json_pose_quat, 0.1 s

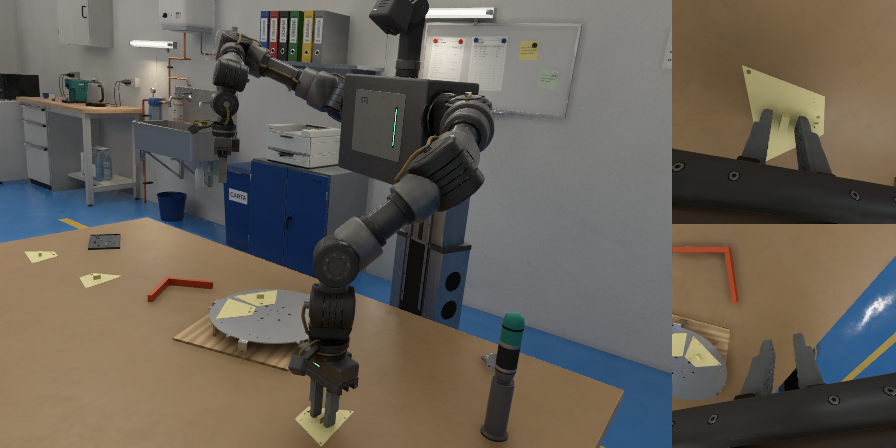R 439 -301 1047, 0 -1 -100, -39 -92 1, 22. L 537 461 774, 1 0 -100, 18 -98 0, 26. Base. Camera 998 1158 1353, -53 -81 -26, -84 53 7
{"right": {"position": [0.439, -0.301, 1.047], "rotation": [0.003, 0.980, -0.197, 0.001], "gripper": 0.022}, "left": {"position": [0.537, 0.461, 0.774], "rotation": [0.001, -0.996, -0.093, -0.004], "gripper": 0.026}, "base": [0.000, 0.000, 0.000]}

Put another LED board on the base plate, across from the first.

{"right": {"position": [0.440, -0.301, 1.047]}, "left": {"gripper": 0.001}}
